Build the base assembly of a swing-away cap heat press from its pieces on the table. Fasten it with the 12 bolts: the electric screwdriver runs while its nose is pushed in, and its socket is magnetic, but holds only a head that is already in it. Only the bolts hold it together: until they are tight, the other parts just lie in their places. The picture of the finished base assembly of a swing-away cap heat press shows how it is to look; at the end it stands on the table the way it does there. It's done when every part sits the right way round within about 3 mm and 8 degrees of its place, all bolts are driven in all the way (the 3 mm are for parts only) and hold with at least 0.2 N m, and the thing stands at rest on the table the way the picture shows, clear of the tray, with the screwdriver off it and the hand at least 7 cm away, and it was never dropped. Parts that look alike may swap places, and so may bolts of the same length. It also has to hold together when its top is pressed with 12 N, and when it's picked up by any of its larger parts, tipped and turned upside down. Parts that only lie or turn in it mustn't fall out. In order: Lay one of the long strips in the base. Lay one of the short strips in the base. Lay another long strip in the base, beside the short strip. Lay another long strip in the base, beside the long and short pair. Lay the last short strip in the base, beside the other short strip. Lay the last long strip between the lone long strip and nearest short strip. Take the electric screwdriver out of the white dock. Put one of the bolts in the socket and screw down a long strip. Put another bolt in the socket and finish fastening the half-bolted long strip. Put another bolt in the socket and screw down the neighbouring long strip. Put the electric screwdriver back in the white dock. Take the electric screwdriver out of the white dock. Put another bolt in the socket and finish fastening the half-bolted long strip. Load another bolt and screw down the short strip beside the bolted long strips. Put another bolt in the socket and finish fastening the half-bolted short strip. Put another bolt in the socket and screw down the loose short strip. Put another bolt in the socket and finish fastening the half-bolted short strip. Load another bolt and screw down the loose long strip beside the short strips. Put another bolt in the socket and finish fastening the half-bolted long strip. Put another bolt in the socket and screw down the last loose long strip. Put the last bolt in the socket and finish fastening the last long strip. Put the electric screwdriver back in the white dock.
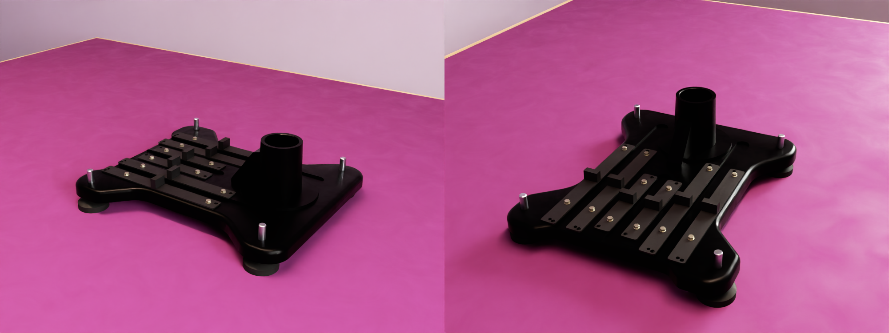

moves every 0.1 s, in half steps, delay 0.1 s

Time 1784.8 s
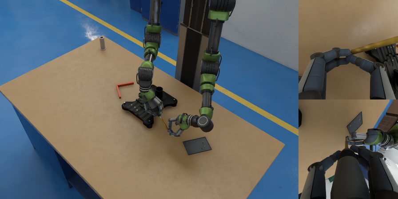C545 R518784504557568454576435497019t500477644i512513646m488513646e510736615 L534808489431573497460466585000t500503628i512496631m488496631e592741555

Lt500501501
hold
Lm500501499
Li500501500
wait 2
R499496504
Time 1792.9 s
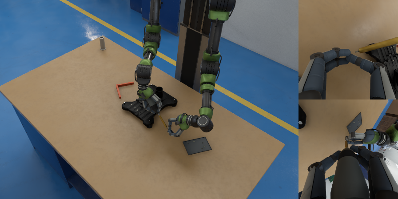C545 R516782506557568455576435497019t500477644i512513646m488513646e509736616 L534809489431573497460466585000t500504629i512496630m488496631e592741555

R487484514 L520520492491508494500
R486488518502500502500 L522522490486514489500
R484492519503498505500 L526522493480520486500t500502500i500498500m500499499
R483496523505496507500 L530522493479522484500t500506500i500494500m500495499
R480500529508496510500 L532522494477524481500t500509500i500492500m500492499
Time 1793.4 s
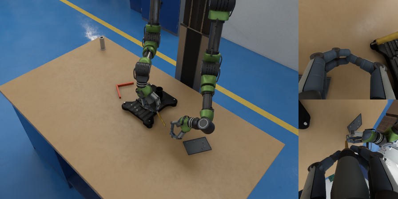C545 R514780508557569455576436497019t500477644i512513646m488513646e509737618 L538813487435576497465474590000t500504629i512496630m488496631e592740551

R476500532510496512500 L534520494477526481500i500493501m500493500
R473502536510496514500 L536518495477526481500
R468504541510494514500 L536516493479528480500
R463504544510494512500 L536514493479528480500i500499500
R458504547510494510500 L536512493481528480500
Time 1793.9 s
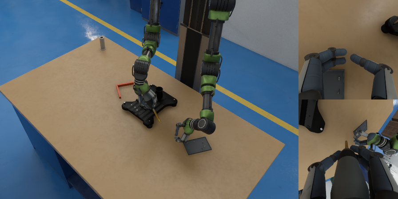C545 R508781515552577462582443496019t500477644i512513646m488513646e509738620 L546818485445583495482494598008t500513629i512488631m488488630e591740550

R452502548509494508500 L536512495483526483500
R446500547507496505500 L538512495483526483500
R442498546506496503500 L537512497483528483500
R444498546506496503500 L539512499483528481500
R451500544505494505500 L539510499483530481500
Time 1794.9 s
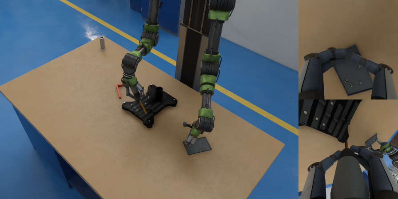C545 R489783533545586476588453496019t500477644i512513646m488513646e506740627 L564824482466594492528518594009t500513629i512488631m488488631e591740551

R503500515516496521500 L539500497490528480500
R506500511516496523500 L539500497489528482500
R508498510516496523500 L539500499489530482500
R509496508516496523500 L539500499488530479500
R511494506514498523500 L541502500488530479500
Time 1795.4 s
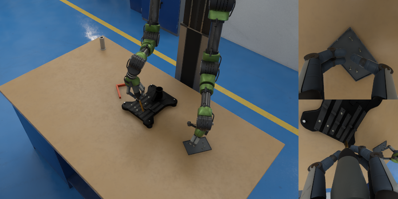C545 R489784535532594488594467495019t500477644i512513646m488513646e508739624 L572824481477597491548520585009t500513629i512488631m488488631e591741552

R511492506514498523500 L541500498488530479500
R511494506512498523500 L543500498488532479500
R511496504510498520500 L543500500488532479500
R509500504507500518500 L541500500487532481500
R507504503505500515500 L539500497487530481500
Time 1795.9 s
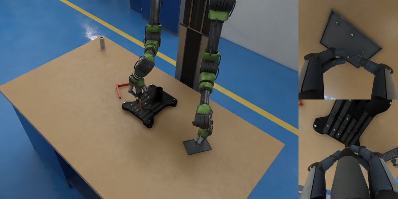C545 R491784537514599499599486494019t500477644i512513646m488513646e511738621 L582825480490598486572517567009t500513629i512488631m488488631e591742557

R506512503 L535502499489528482500
R504518503503500507500 L531504500493524484500
R502520502 L522510500496516489500
R501518504 L514514501497510493500
R499510504 L506512503
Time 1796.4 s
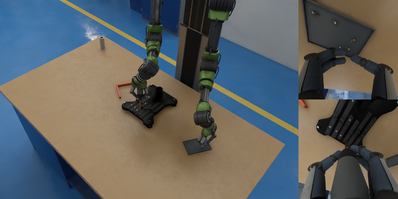C545 R492787537506600503600494493019t500477644i512513646m488513646e512738620 L590826479498598480586512550009t500513629i512488631m488488631e592743562

hold
R500498502
hold
hold
hold
hold
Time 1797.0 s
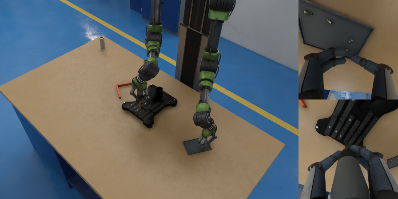C545 R492789537506600503600494493019t500477644i512513646m488513646e512738621 L591828479499598480587511549009t500513629i512488631m488488631e592743562

hold
hold
hold
hold
hold
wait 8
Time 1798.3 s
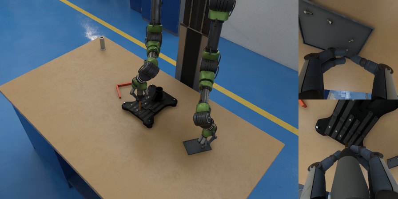C545 R492789537506600503600494493019t500477644i512513646m488513646e512738620 L591828479499598480587511549009t500513629i512488631m488488631e592743562

hold
hold
hold
hold
hold
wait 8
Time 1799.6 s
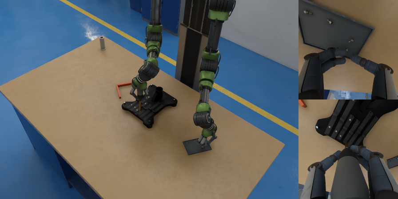C545 R492789537506600503600494493019t500477644i512513646m488513646e512738620 L591828479499598480587511549009t500513629i512488631m488488631e592743562

hold
hold
hold
hold
hold
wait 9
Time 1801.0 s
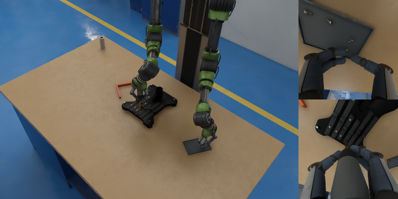C545 R492789537506600503600494493019t500477644i512513646m488513646e512738620 L591828479499598480587511549009t500513629i512488631m488488631e592743562

hold
hold
hold
hold
hold
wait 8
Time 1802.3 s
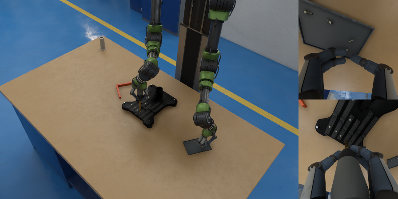C545 R492789537506600503600494493019t500477644i512513646m488513646e512738620 L591828479499598480587511549009t500513629i512488631m488488631e592743562

hold
hold
hold
hold
hold
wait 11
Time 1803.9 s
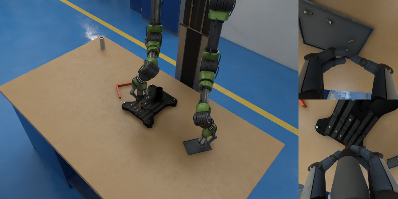C545 R492789537506600503600494493019t500477644i512513646m488513646e512738620 L591828479499598480587511549009t500513629i512488631m488488631e592743562

hold
hold
hold
hold
hold
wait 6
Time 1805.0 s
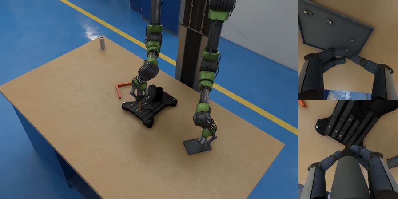C545 R492789537506600503600494493019t500477644i512513646m488513646e512738620 L591828479499598480587511549009t500513629i512488631m488488631e592743562

hold
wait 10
R501500506
R502502509
R502506509
R501506506
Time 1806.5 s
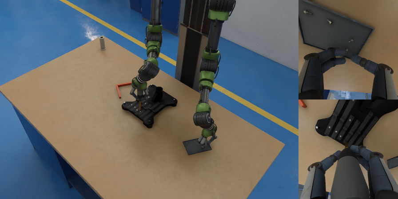C545 R493789537506600503600494493019t500477644i512513646m488513646e513738621 L591828479499598480587511549009t500513629i512488631m488488631e592743562

R499506506
R499504504
hold
R502502502
R502502502
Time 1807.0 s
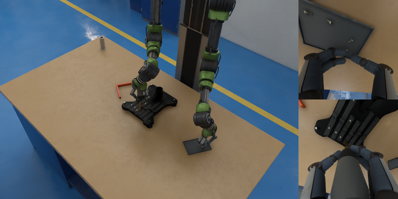C545 R493791538506600503600494493019t500477644i512513646m488513646e513739622 L591828479499598480587511549009t500513629i512488631m488488631e592743562

R500504502
R499504504
R499504504
R499504504
hold
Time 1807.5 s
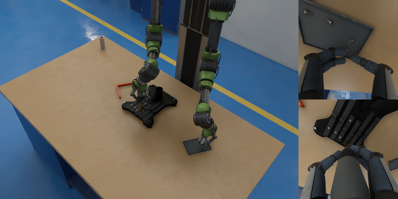C545 R493792538506600503600494493019t500477644i512513646m488513646e513739622 L591828479499598480587511549009t500513629i512488631m488488631e592743562

R500502502
R500502502
R500496502
hold
hold
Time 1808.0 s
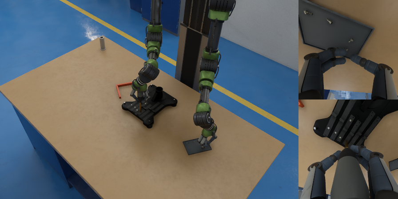C545 R493793538506600503600494493019t500477644i512513646m488513646e513739622 L591828479499598480587511549009t500513629i512488631m488488631e592743562

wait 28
Ri500484493
hold
hold
hold
hold
hold
hold
hold
hold
hold
hold
hold
hold
hold
hold
hold
hold
hold
hold
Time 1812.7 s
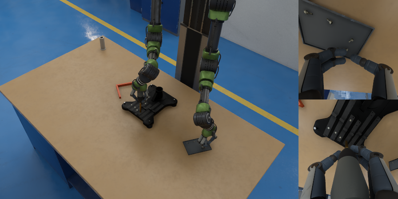C545 R493793538506600503600494493019t500477644i512513646m488513646e513739622 L591828479499598480587511549009t500513629i512488631m488488631e592743562

hold
Rm500480491
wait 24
Rm500479490
hold
hold
hold
hold
hold
hold
hold
hold
hold
hold
hold
hold
hold
hold
hold
R501498504
R501502504
R499508504
R500514502
R500514502
R499512504
R499512504
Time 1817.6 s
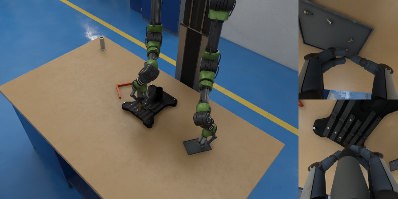C545 R493794538506600503600494493019t500477644i512513646m488513647e513738621 L591828479499598480587511549009t500513629i512488631m488488631e592743562

R499512504
R501514504
hold
R501516504
hold
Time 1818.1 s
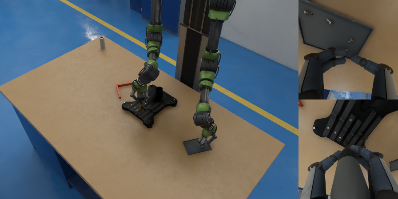C545 R493794538506600503600494493019t500477644i512513646m488513646e513738621 L591828479499598480587511549009t500513629i512488631m488488631e592743562

Ri500483492m500480491
hold
hold
hold
hold
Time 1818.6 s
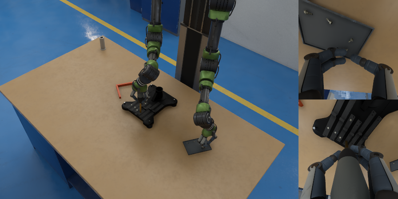C545 R493795538506600503600494493019t500477644i512513646m488513646e513738621 L591828479499598480587511549009t500513629i512488631m488488631e592743561

hold
hold
hold
hold
R499514506
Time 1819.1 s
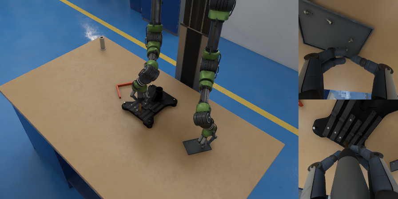C545 R493795538506600503600494493019t500477644i512513646m488513646e513738621 L591828479499598480587511549009t500513629i512488631m488488631e592743561

hold
R501516506
hold
R501514504
hold
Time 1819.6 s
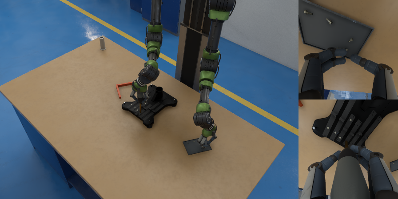C545 R493795538506600503600494493019t500477644i512513646m488513646e513738621 L591828479499598480587511549009t500513629i512488631m488488631e592743561

hold
R501516504
hold
R501514506
hold
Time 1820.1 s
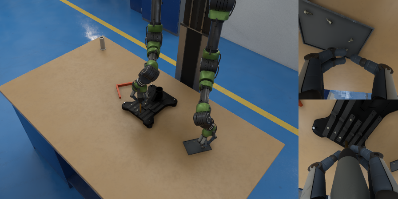C545 R493795537506600503600494493019t500477644i512513646m488513646e513738621 L591828479499598480587511549009t500513629i512488631m488488631e592743561

hold
R499516504
hold
hold
hold
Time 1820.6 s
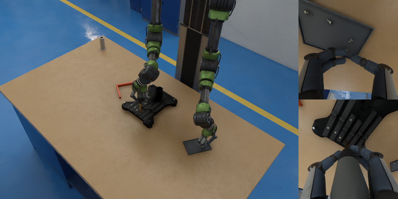C545 R493795537506600503600494494019t500477644i512513646m488513646e512738621 L591828479499598480587511549009t500513629i512488631m488488631e592743561

R501514506
hold
hold
hold
hold
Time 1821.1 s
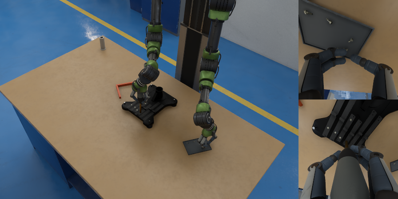C545 R493795538506600503600494493019t500477644i512513646m488513646e513738621 L591828479499598480587511549009t500513629i512488631m488488631e592743561

hold
hold
hold
hold
hold
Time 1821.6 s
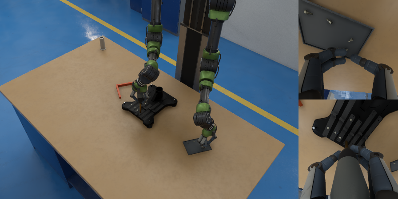C545 R493795538506600503600494493019t500477644i512513646m488513646e513738621 L591828479499598480587511549009t500513629i512488631m488488631e592743561

R501512504
R501508504
R501502504
R501496504
R501488504
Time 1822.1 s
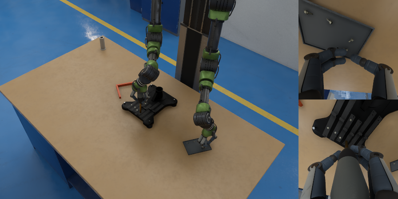C545 R493795538506600503600494493019t500477644i512513646m488513647e513738621 L591828479499598480587511549009t500513629i512488631m488488631e592743562

R501482504
R500474500
R499462496
R500460492
R500468492
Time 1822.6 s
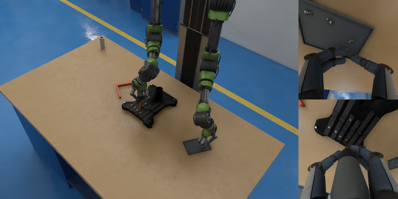C545 R493790537506600503600494493019t500477644i512513646m488513647e513738621 L591828479499598480587511549009t500513629i512488631m488488631e592743562

R499478494
R498488498
hold
hold
hold
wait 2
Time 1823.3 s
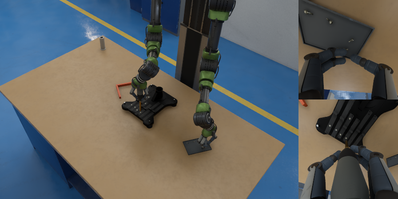C545 R492787536506600503600494493019t500477644i512513646m488513647e512738619 L591828479499598480587511549009t500513629i512488631m488488631e592743562

hold
hold
hold
hold
hold
hold
hold
hold
hold
hold
hold
hold
hold
hold
hold
hold
hold
hold
hold
hold
hold
hold
hold
hold
hold
hold
hold
hold
hold
hold
hold
hold
hold
hold
hold
hold
hold
hold
hold
hold
hold
hold
hold
hold
hold
hold
hold
hold
hold
hold
hold
hold
hold
Rm500479490
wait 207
L497498506500504500500
L496498509500508500500
L493500513500512500500
L493500515500514500500
L493502515500514500500
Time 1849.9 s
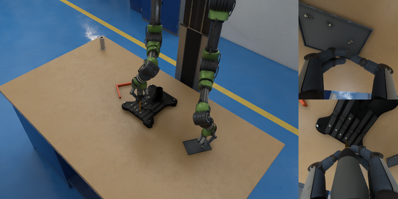C545 R492787535506600503600494493019t500477644i512513646m488513647e512738619 L590828480498598480589511545009t500513629i512488631m488488631e592743563

L493502515498514500500
L491502513498514500500
L491502513498514500500
L493504513500516500500
L495504513500518500500
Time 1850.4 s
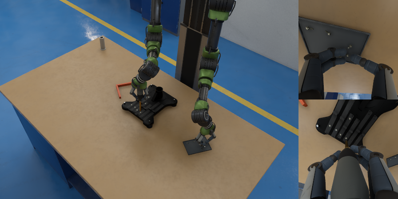C545 R492787536506600503600494493019t500477644i512513646m488513647e512738619 L588829482497598480593511535009t500513629i512488631m488488631e592744567

L496506509500516500500
L497506507
L497508504
L499506504
L500506502
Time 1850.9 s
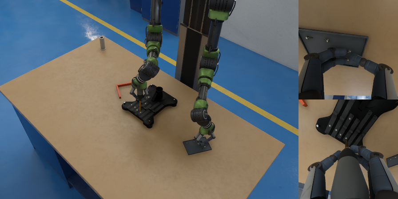C545 R492787536506600503600494493019t500477644i512513646m488513647e512738619 L587831484495598481596510526009t500513629i512488631m488488631e593744569

hold
L500502502
L500498502
hold
Lt500501501
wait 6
Lt500501501
hold
hold
L502502502498500502500
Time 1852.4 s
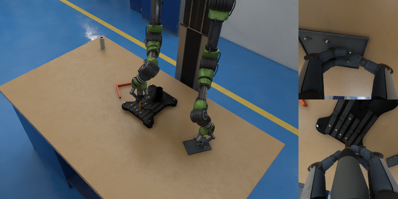C545 R492787536506600503600494493019t500477644i512513646m488513647e512738619 L587831484495598481596510526009t500513629i512488631m488488631e593744568

hold
hold
hold
Lt500498501i500503500m500503500
Lt500496500i500505500m500505500
Lt500496500
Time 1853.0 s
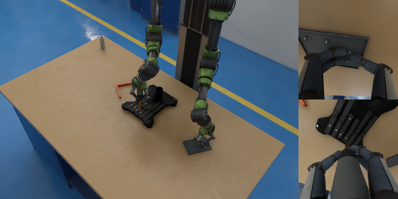C545 R492787536506600503600494493019t500477644i512513646m488513647e512738619 L588832484494598480596511526006t500512629i512489631m488489631e593744569

L500502502t500495500i500505500m500505500
Lt500496501i500505500m500504500
Lt500497498i500503498m500503498
Lt500493495i500507496m500507496
Lt500488491i500510494m500510494
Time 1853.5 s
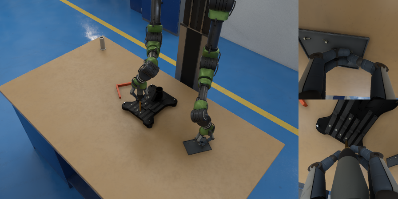C545 R492787536506600503600494493019t500477644i512513646m488513647e512738619 L587832484494598480596511526000t500506628i512495630m488495630e593744569

L502496502
Lt500492495i500507496
L502494502i500508496
L500494502t500491494
L500494502m500507496
